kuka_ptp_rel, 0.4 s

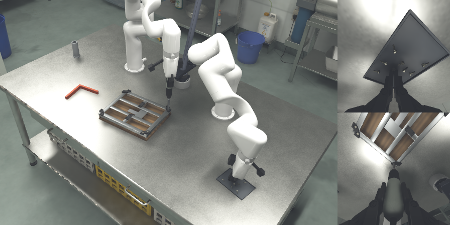R joints 53 7 12 108 -2 66 107, 279 124 996, 0 0 -100, -67 -75 0, 31. L joints 20 43 -66 123 62 61 32, 425 610 790, 10 -18 -98, 89 46 0, 2. Camera 1370 960 1989, -60 -46 -66, -63 78 3

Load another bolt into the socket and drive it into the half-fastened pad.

R: PTP_REL {A1 -0.16, A2 -1.05, A3 0.11, A4 -2.79, A5 0.27, A6 3.81, A7 -0.24}
R: GRIP(0.0)
L: PTP_REL {A1 1.82, A2 -4.06, A3 -0.52, A4 -0.90, A5 -4.30, A6 2.98, A7 -7.13}
L: GRIP(0.0)
